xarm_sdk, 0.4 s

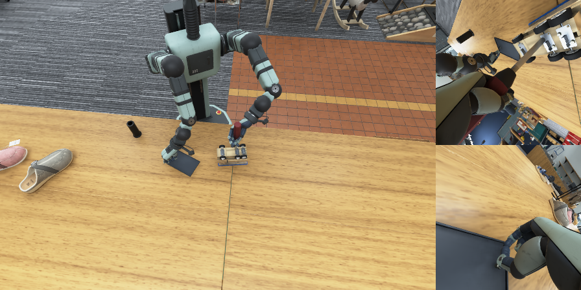R 503 -325 21, 0 -3 -100, 9 -100 3, 0, tips 14 34 90, 16 44 92, 6 36 58, -9 35 51. L 642 -29 204, 80 -47 -38, 60 71 37, 0, tips 15 -54 98, 18 -64 105, 4 -33 102, -10 -49 102. Base. Camera 1013 -270 983, -45 18 -87, 40 92 -1
right.set_servo_cartesian([503.4, -325.1, 20.6, 178.5, 0.2, 5.0])
right.set_gripper_position(0)
right.move_thumb(14.5, 33.6, 90.4)
right.move_index(15.7, 44.4, 91.8)
right.move_middle(5.7, 36.4, 57.8)
right.move_ring(-8.5, 34.7, 51.4)
left.set_servo_cartesian([642.0, -28.6, 204.2, 136.3, 58.0, 101.0])
left.set_gripper_position(0)
left.move_thumb(15.1, -53.6, 98.3)
left.move_index(17.6, -64.3, 105.2)
left.move_middle(4.0, -33.4, 101.9)
left.move_ring(-10.2, -49.2, 102.1)
base.move(0.0, 0.0, 0.0)

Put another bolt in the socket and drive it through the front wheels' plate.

right.set_servo_cartesian([504.1, -325.1, 20.0, 178.5, 0.2, 5.1])
right.move_thumb(14.7, 35.3, 89.5)
right.move_index(15.6, 41.9, 90.2)
right.move_middle(5.6, 36.4, 57.7)
right.move_ring(-8.5, 34.7, 51.3)
left.set_servo_cartesian([642.4, -28.8, 218.9, 136.4, 57.9, 101.1])
left.move_thumb(17.1, -77.0, 80.8)
left.move_index(17.8, -57.0, 104.3)
left.move_middle(4.9, -25.8, 97.5)
left.move_ring(-10.2, -49.9, 102.2)
base.move(-0.1, 0.0, 0.0)
